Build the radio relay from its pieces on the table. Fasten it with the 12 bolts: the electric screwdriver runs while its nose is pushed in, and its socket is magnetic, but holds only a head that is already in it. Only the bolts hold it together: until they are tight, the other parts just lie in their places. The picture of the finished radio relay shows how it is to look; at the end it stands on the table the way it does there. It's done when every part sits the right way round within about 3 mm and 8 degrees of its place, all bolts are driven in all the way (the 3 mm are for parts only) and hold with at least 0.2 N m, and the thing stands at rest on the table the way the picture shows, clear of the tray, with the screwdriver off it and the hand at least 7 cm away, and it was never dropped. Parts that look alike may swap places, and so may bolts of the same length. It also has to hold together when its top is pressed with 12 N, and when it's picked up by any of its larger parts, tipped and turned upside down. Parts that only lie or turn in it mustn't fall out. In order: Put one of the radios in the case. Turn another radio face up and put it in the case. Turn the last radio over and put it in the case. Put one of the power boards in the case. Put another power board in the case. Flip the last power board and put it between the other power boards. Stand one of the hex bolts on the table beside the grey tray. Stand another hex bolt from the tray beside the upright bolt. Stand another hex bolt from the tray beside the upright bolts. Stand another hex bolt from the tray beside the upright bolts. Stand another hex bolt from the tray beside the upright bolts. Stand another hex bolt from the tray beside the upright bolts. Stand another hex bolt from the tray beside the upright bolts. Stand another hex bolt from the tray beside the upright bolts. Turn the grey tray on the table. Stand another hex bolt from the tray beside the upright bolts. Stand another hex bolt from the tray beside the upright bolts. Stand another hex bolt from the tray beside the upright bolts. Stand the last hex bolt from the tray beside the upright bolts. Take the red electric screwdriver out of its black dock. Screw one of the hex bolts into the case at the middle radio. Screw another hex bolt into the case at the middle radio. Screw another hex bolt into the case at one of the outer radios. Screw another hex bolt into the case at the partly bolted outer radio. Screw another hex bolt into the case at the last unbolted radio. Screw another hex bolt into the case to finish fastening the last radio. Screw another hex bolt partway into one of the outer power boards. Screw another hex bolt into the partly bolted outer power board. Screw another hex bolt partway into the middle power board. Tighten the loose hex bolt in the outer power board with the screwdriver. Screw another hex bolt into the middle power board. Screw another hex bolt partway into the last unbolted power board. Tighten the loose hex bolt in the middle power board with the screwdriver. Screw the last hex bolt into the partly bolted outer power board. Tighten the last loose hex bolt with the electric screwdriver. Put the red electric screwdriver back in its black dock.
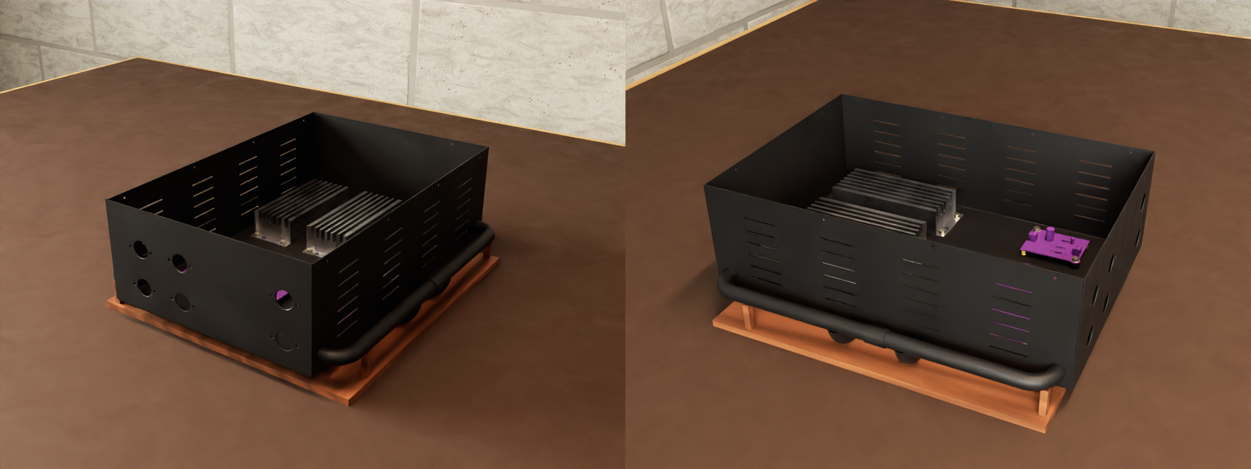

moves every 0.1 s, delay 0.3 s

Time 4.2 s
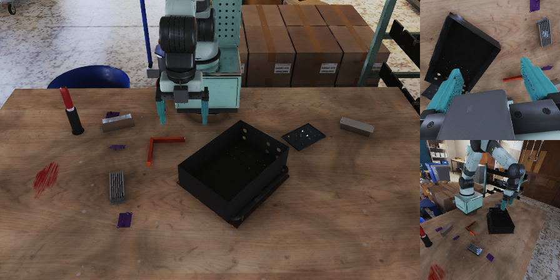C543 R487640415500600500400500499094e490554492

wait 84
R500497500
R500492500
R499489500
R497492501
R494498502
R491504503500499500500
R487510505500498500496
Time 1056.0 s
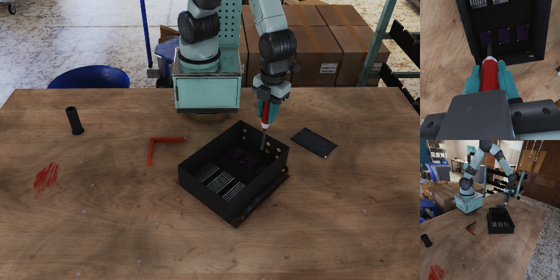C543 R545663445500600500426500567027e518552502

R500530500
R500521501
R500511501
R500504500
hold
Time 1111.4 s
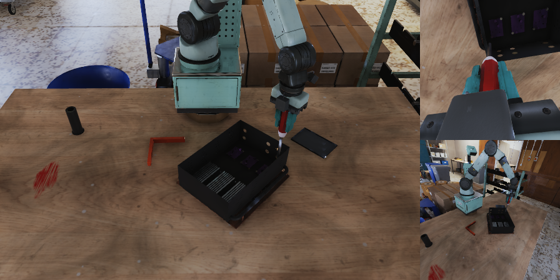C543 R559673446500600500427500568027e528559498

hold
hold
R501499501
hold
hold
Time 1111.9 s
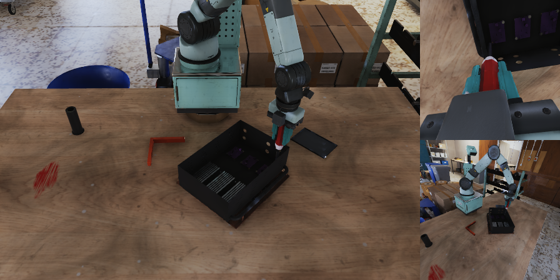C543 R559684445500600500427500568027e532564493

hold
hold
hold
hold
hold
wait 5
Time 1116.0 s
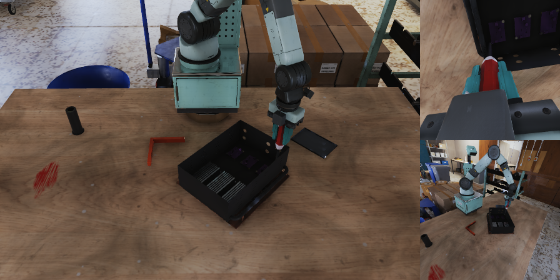C543 R559684446500600500427500568027e532564493

hold
hold
hold
hold
hold
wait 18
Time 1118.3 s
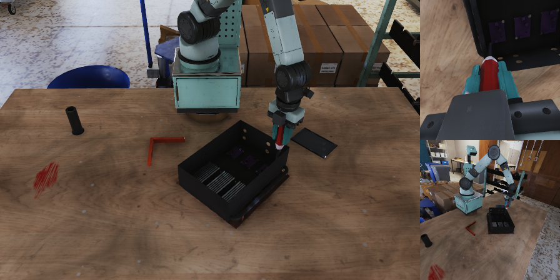C543 R559684446500600500427500568027e532564493

hold
hold
hold
hold
hold
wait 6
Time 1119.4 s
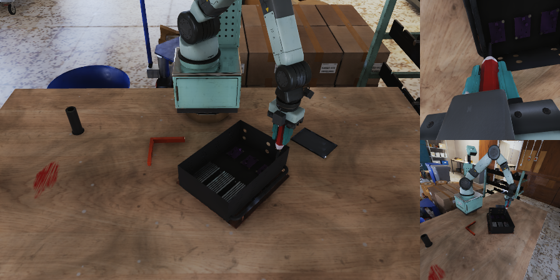C543 R559684446500600500427500568027e532564493

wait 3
R499500501
R498502503
R497502504
R498502503
R499502502
R500503501
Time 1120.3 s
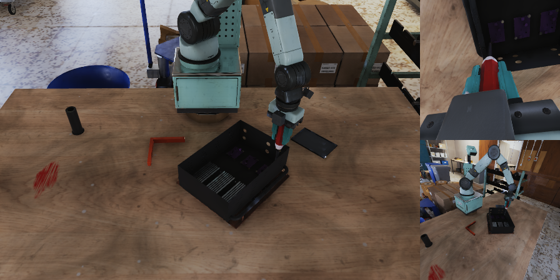C543 R559684446500600500427500568027e532564493

hold
hold
hold
hold
hold
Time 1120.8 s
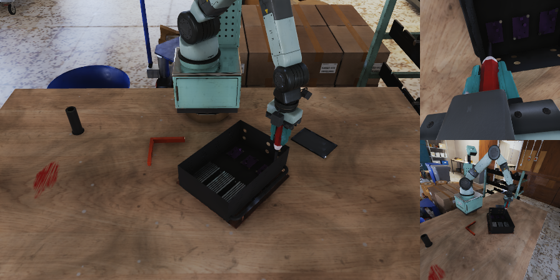C543 R558686447500600500427500568027e532564493

hold
hold
hold
R498499502499500499500
R497499502
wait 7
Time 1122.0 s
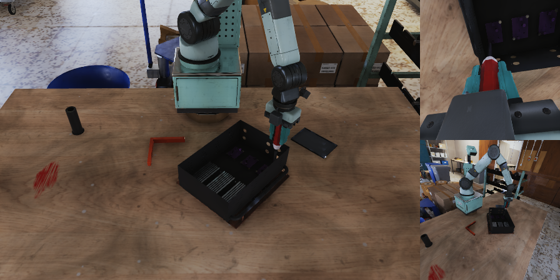C543 R557686448501600499427501568027e531563493

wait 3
R500500500
hold
hold
R500500500
hold
R500501500
hold
hold
R500500500
hold
hold
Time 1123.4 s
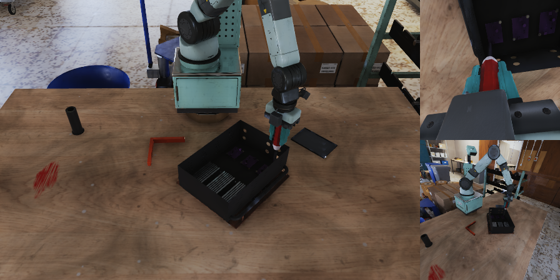C543 R557686448501600499427501568027e531564493

R500500500
hold
R500500500
R500500500
R500501500
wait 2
R500500500
hold
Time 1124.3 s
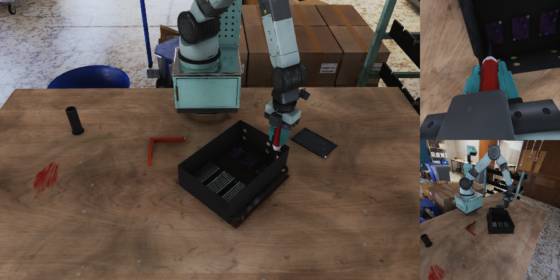C543 R557687448501600499427501568027e532564492

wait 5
Re505501503
hold
hold
hold
R500501500
R500502500
R500503500
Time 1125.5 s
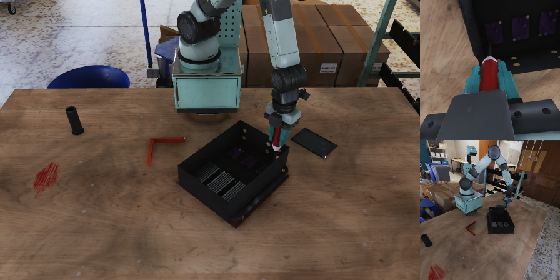C543 R557687448501600499427501568027e533564493

hold
R500503500
R500503500
hold
R500503500
hold
R500503500
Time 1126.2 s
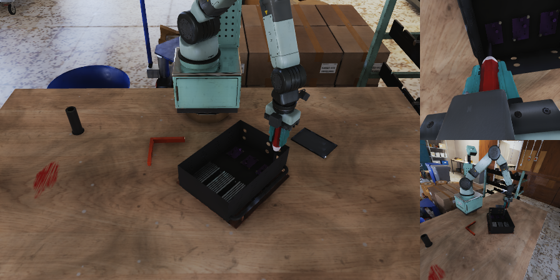C543 R557687448501600499427501568027e533565493

R500503500
hold
R500504500
hold
R500503500
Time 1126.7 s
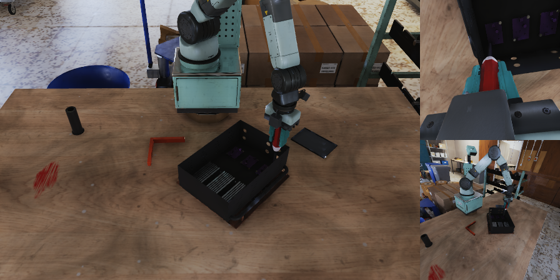C543 R557688448501600499427501568027e533565493

hold
hold
R500503500
hold
hold
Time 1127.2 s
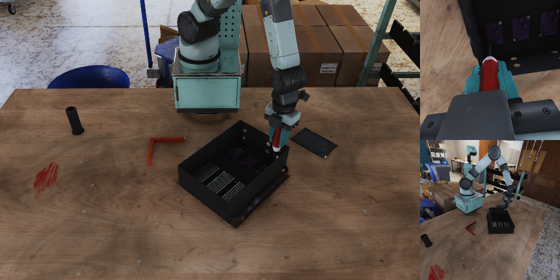C543 R557688448501600499427501568027e533565493

R500503500
R500504500
hold
R500503500
hold
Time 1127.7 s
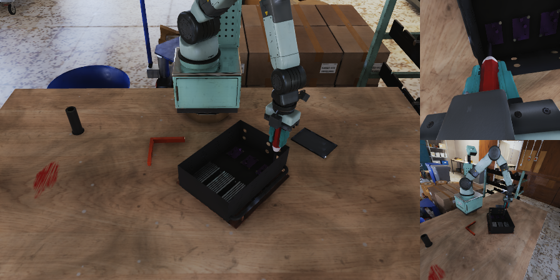C543 R557688448501600499427501568027e533565493

hold
R500503500
hold
hold
R500503500
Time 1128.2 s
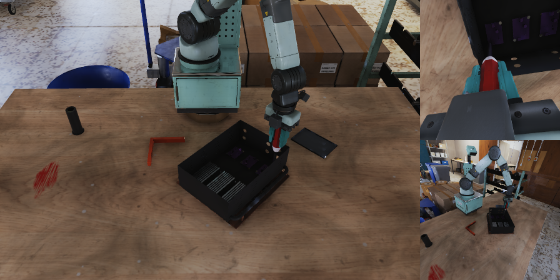C543 R557688448501600499427501568027e533565492

R500504500
hold
R500503500
hold
hold
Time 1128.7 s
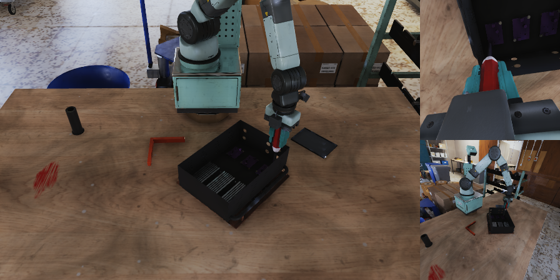C543 R557688448500600499427501568027e533565492

hold
hold
hold
Re505502502
hold
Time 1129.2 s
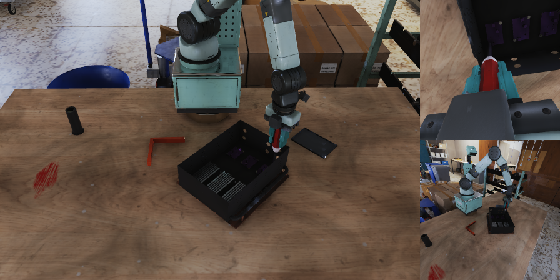C543 R557688448500600499426501568027e533565492

hold
R500502500
R500501500
R500501500
R500501500
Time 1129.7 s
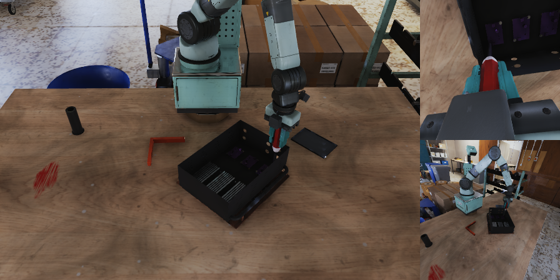C543 R557688448500600499426501568027e535565493

R500501500
R500500500
hold
hold
hold
hold
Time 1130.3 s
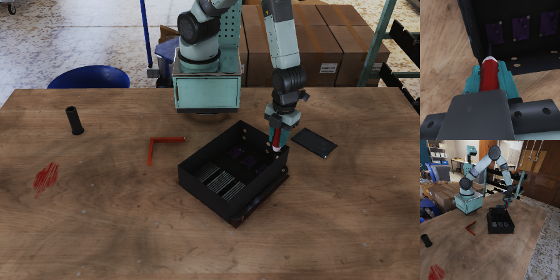C543 R557688448500600499426501568027e534565494

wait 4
R500502500
R500503500
hold
hold
R500503500
hold
hold
R500503500
hold
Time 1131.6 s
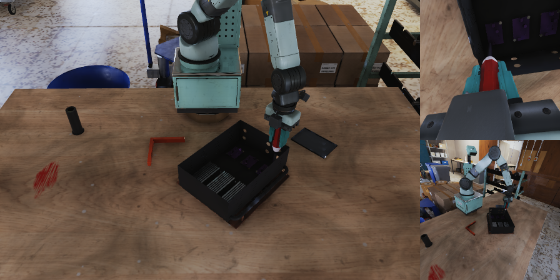C543 R557688448500600499426501568027e535565493

hold
R500503500
hold
R500504500
hold
R500503500
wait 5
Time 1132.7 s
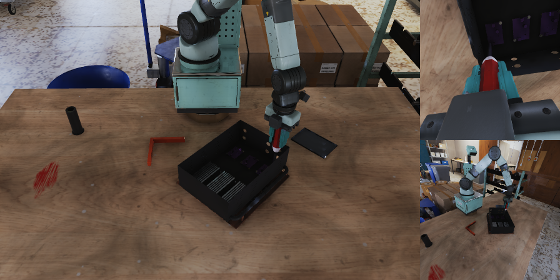C543 R557688448500600499426501568027e535565493

R500502500
R500500500
R500498500
R500496501
R500495501
R500494500
R500494500
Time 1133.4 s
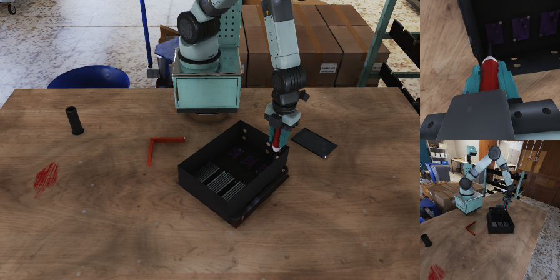C543 R557688448500600499426501568027e535565494

hold
hold
hold
hold
hold
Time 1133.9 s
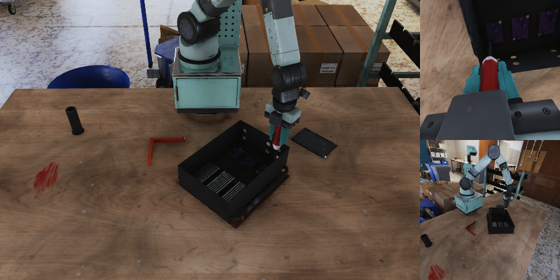C543 R557686448501600499427502568027e534564495

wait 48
R500499500
R500493500
R498487500
R494485498
R489488497
R482491496
R478494494501500501500
R476496493
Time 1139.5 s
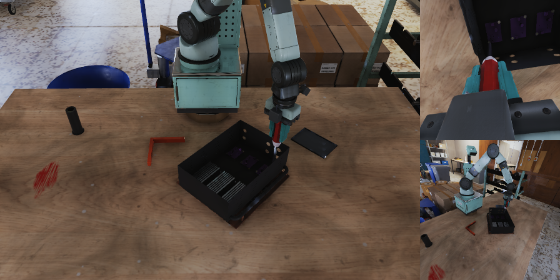C543 R556682448501600499427502568027e532562496

R479500495
R484504497
R489507497
R494511498
R498513499
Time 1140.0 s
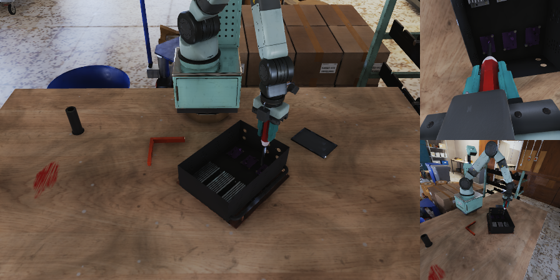C543 R546680445500600500426500568027e526559495

R500509500
R501503500
hold
hold
hold
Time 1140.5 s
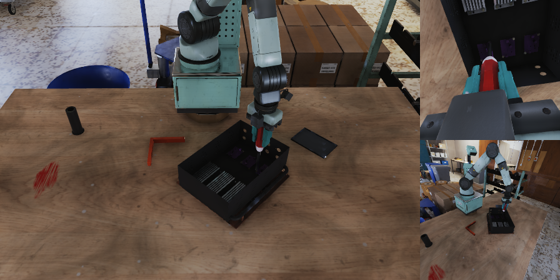C543 R543685444500600500427500568027e526562492

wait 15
R500501500
R500503500
R500503501
hold
hold
hold
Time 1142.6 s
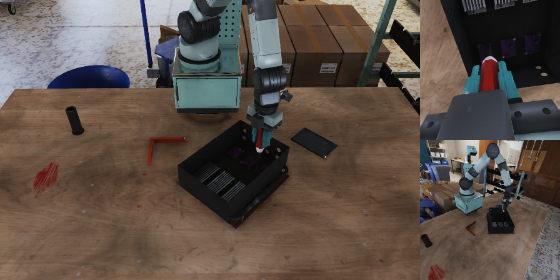C543 R543686444500600500427500568027e527562491

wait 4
R500500500
R500502500
R500503500
R500504500
R500504500
hold
R500503500
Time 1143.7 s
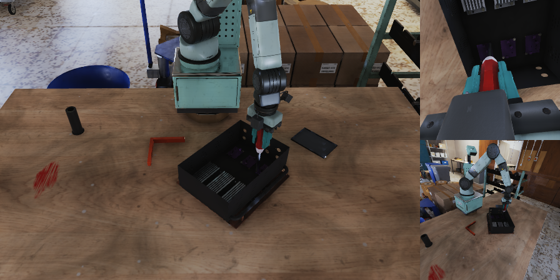C543 R543687444500600500427500568027e527563491

hold
hold
hold
R500503500
R500503500
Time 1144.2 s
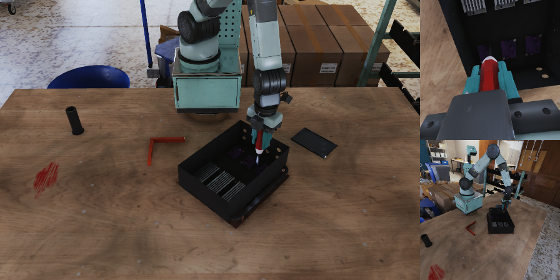C543 R543687444499600499427500568027e528563491

hold
hold
R500503500
hold
hold
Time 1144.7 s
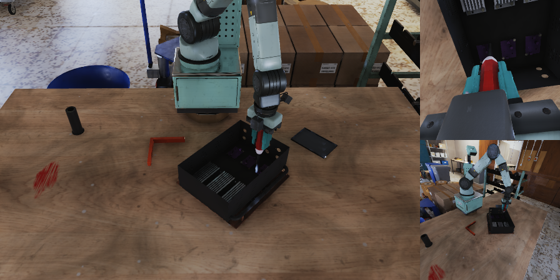C543 R543688444500600500427500568027e527563490

R501503500
hold
R500504500
R500503500
R500503500
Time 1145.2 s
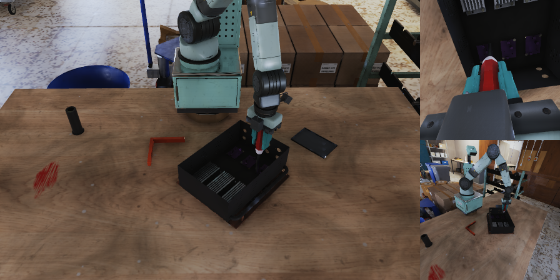C543 R543688444500600500427500568027e527563490

hold
hold
R500504500
hold
hold
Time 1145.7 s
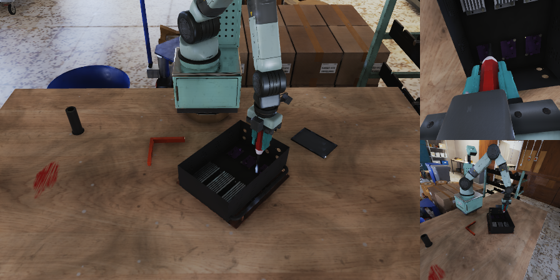C543 R543688444500600500426500568027e528564490

hold
hold
hold
hold
R500504500
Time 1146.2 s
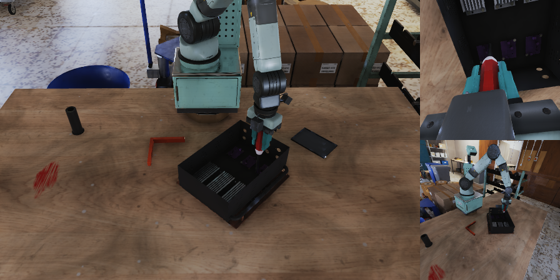C543 R543688444500600500426500568027e528564490

hold
hold
hold
hold
hold
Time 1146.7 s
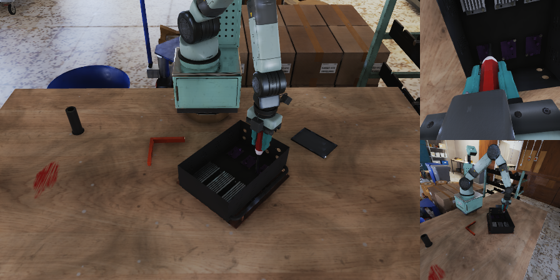C543 R543689444500600500426500567027e527564490

Re504502501
hold
R501502500
hold
R500501500
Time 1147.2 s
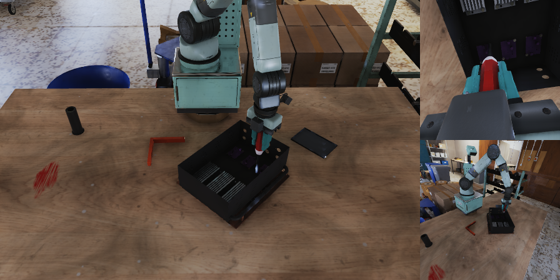C543 R543688444500600500426500568027e528564490

R500501500
hold
R500501500
hold
R500501500
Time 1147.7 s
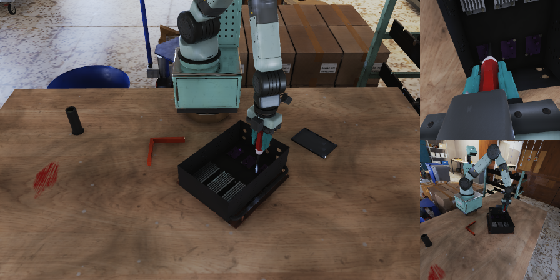C543 R543688444500600500426500568027e528564491

hold
hold
R500501500
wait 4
R500502500
R500503500
hold
R500503500
hold
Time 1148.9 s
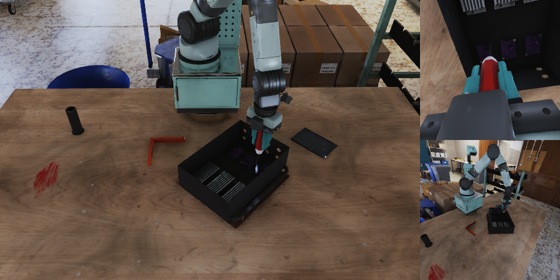C543 R543688444500600500426500568027e528563491

R500503500
R500503500
R500504500
hold
hold
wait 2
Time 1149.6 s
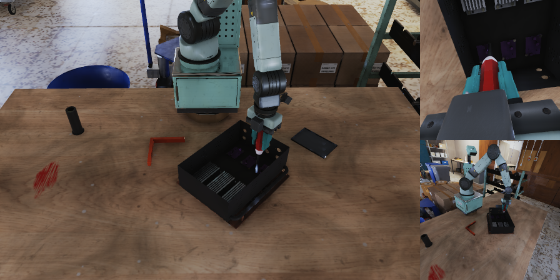C543 R543688444500600500426500567027e528564490

hold
R500504500
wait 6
R500502500
R501500500
R501498500
R500496500
R500495500
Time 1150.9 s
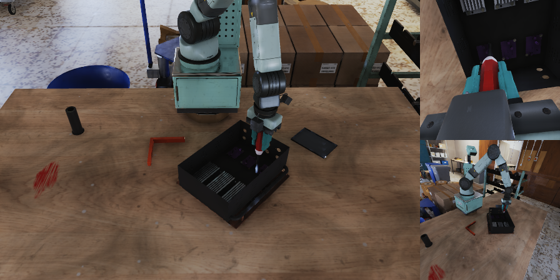C543 R543688444500600500426500568027e529564490

R500494500
R501494500
hold
hold
hold
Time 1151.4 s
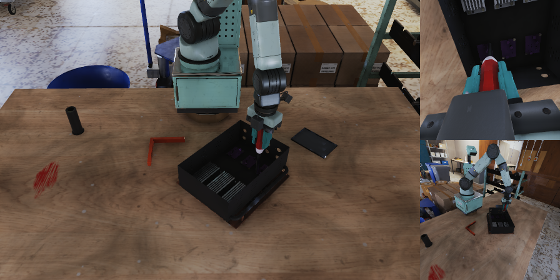C543 R543687444500600500426500568027e528563491

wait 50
R500494500
R501488500
R505486500
R510489501
R518492501
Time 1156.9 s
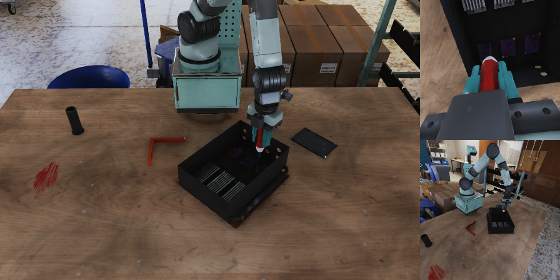C543 R543685444500600500427500568027e528562492

R524493502
R527496503
R525499502
R520503502
R514507501
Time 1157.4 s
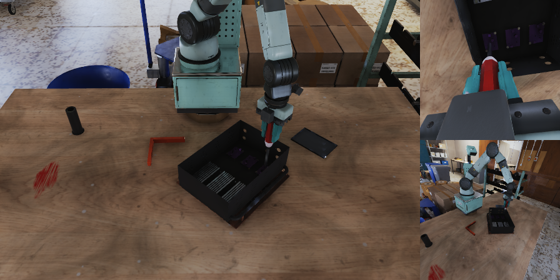C543 R551680445500600500427500568027e530561496

R508511501
R504513500
R501510500
R499505500
hold
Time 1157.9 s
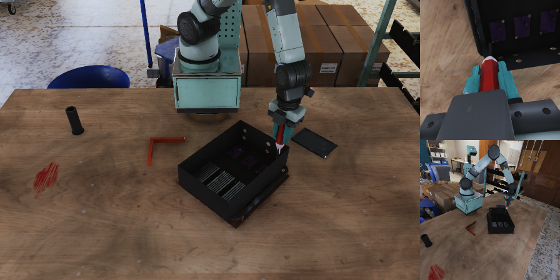C543 R559683446500600500427500568027e535564496

hold
hold
hold
hold
hold
hold
hold
hold
hold
R500499500
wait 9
R499500501
R497501503
R496502504
R496502503
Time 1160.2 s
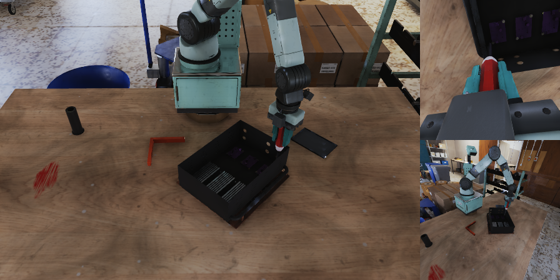C543 R559686446500600500427500568027e536565494

R498501502
hold
hold
hold
hold
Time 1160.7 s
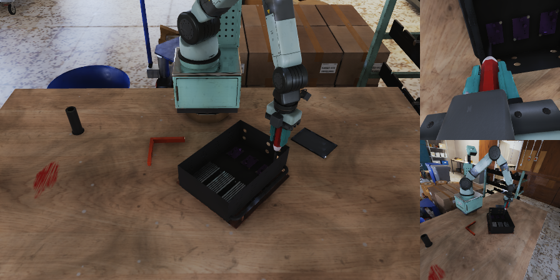C543 R558687447500600500427500568027e535565494

hold
hold
hold
hold
R498499503498500499500
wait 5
